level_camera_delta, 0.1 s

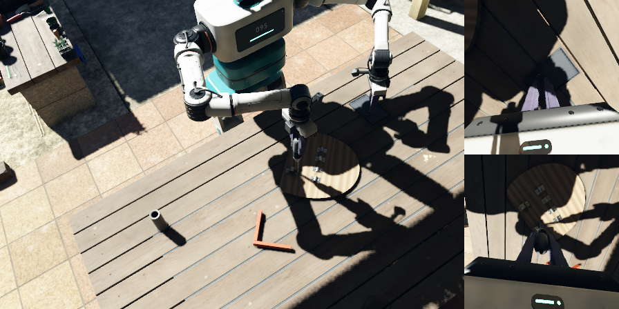R 102 1108 793, 0 100 1, 51 1 -86, 31. L 434 1243 1065, 5 100 -1, 4 1 100, 14. Base. Camera 1287, -10 81 57, 99 12 0

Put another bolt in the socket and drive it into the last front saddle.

R500500500499500500491 L500501493500546499501 B500500500
